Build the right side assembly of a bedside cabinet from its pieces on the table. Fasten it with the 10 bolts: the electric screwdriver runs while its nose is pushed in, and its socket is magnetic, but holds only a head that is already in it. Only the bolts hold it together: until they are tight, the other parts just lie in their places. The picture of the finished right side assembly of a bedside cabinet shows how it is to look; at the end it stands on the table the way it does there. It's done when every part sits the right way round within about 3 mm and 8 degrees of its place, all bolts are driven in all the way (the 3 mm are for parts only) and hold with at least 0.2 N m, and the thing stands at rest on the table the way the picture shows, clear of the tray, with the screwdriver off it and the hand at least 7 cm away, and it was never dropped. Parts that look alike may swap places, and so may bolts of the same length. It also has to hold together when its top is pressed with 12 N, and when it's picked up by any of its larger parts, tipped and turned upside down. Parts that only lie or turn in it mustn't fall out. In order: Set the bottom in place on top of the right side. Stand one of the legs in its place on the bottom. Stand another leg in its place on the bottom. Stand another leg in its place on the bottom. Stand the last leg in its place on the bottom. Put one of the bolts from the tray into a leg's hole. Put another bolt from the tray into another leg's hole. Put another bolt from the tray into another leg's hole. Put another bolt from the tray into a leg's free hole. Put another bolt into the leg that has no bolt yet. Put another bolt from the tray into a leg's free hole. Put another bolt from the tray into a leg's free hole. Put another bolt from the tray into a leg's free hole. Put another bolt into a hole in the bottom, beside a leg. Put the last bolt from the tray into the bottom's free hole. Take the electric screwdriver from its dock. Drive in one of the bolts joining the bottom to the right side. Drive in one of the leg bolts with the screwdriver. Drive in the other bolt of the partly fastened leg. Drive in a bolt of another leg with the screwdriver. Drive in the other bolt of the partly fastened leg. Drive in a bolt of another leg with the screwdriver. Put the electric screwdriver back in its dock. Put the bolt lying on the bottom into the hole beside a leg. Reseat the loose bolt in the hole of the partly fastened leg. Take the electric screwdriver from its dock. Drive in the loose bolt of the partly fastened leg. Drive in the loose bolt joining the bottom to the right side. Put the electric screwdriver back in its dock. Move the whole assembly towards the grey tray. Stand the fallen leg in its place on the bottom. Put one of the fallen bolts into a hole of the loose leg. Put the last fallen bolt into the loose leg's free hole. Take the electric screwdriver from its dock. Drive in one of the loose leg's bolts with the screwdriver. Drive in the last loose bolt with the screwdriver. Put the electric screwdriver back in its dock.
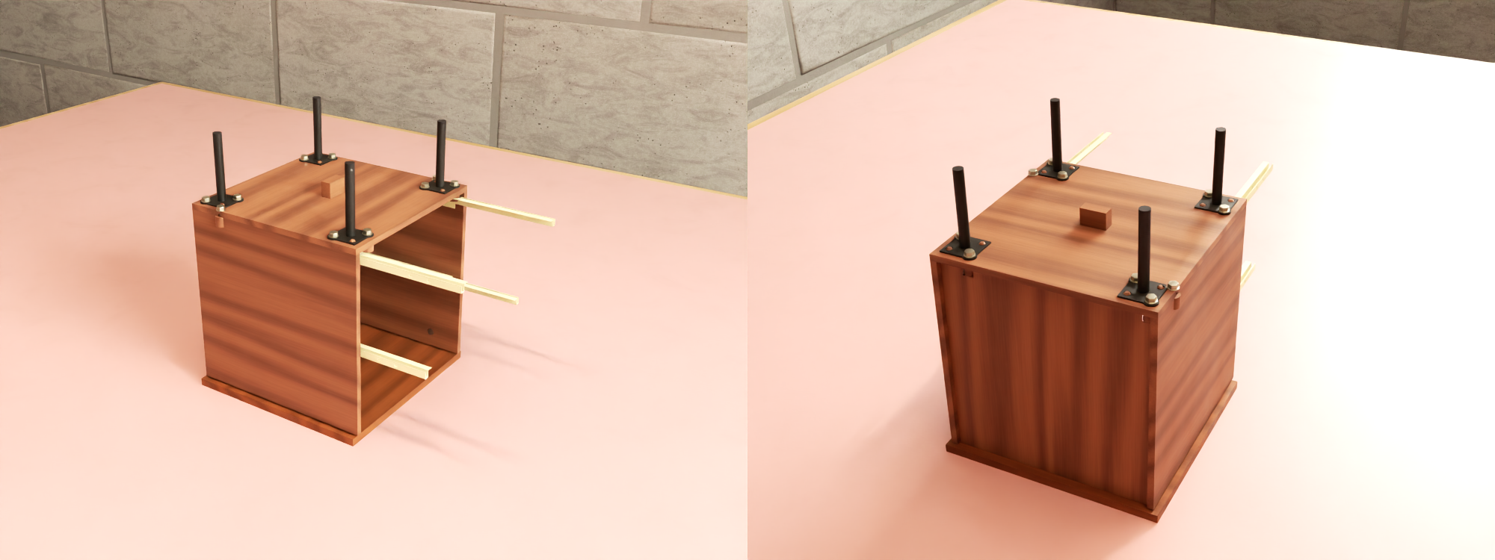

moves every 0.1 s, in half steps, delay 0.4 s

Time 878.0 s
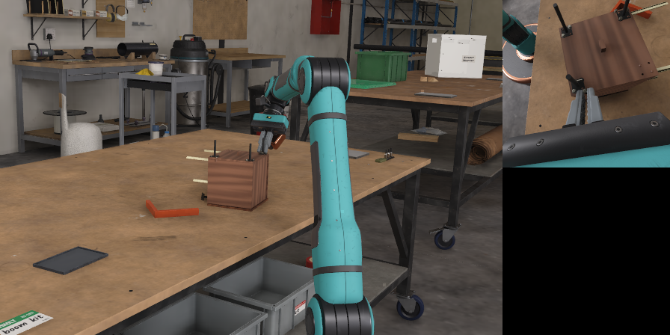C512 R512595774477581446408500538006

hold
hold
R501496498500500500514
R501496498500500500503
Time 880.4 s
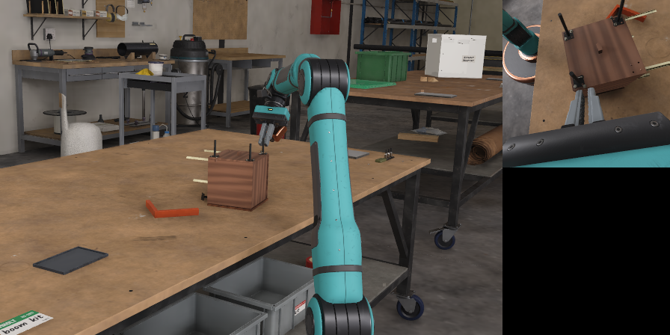C512 R513589777477581446408500538009

hold
hold
hold
hold
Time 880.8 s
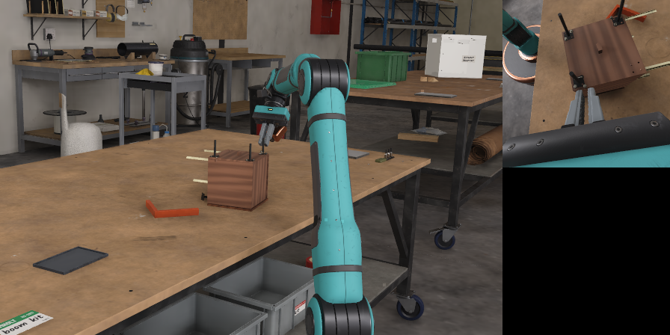C512 R513589777477581446408500538009

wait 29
R500478500
R501452504
R499428504510488506500
R498422499522472513500
R494432491532454518500
R489450484537444521500
R489466482537440521500
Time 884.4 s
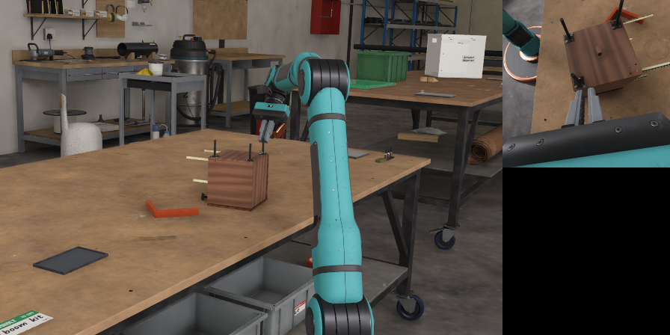C512 R513585777477581446408500538009

R489476482537438521500
R491482482538436517500
R491488482537434515500
R488494480536434511500
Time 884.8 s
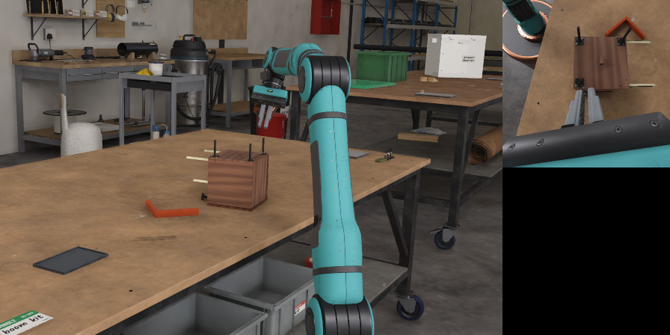C512 R512574777482588456402485511009

R489500482534434510500
R487510481533432506500
R487518481532430504500
R488524480532430502500
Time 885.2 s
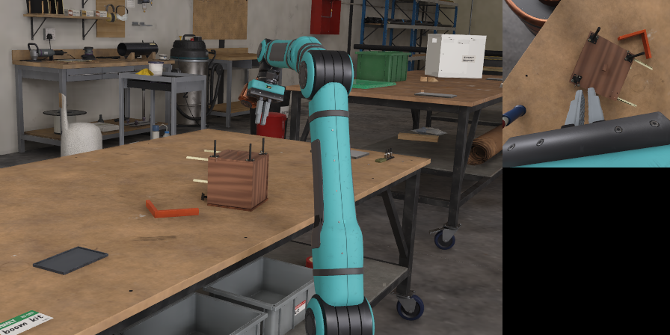C512 R510572774487595470408478469009

R489526482529430500500
R494534485526436497500
R498546486523444494500
R502556491515462496500
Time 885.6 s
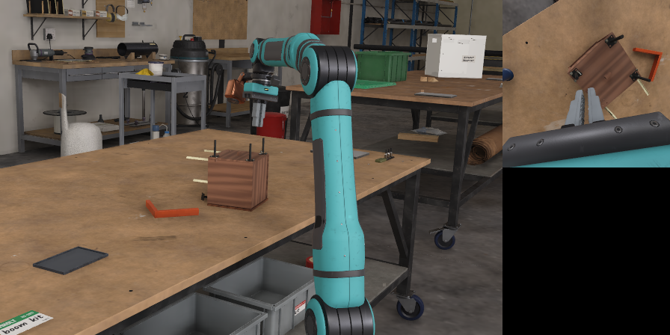C512 R508574771493599485430485431009

R505562495
R505556496
R507546496
R506528492
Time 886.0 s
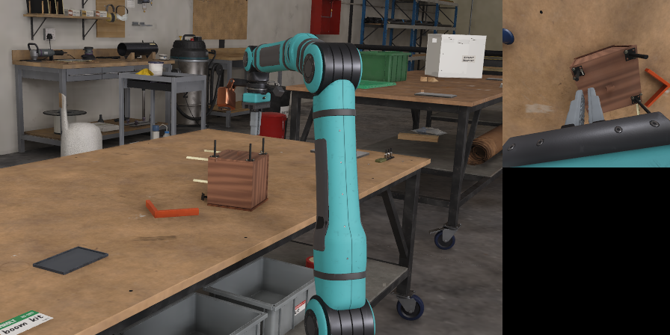C512 R506581769499600499460498408009

hold
hold
hold
hold
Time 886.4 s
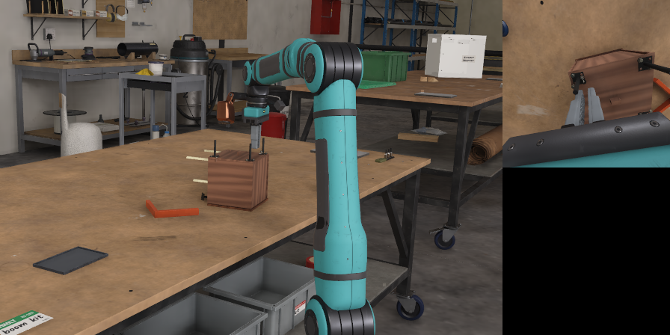C512 R507591769499600500465500406009

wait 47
R501498498
R503500497
R506502498
R506502498
R505502496
R505502496
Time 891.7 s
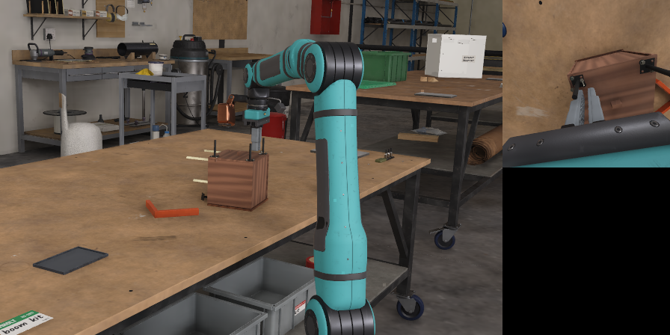C512 R508592768499600500465500406009

R505502496
R503502497
R501504498
R501504496
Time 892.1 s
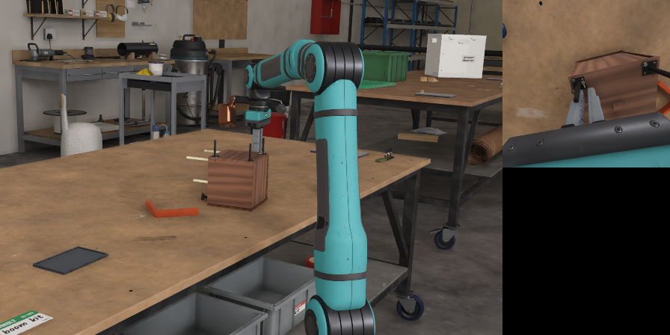C512 R508593768499600500465500406009

R501504498
R501504498
R501504498
R501496498
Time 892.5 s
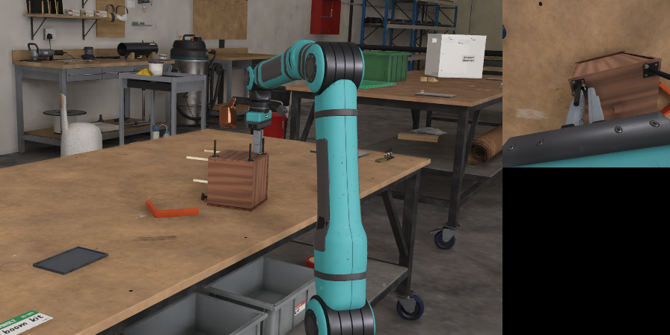C512 R509594768499600500465500406009

hold
R499496498
hold
hold
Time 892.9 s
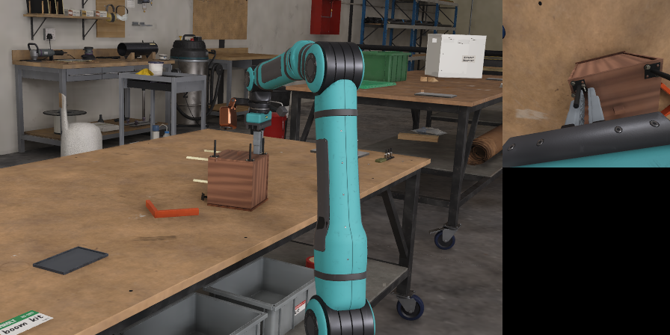C512 R509595768499600501465500406009

hold
hold
R501498498502500499497
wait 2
R501496498500500500497
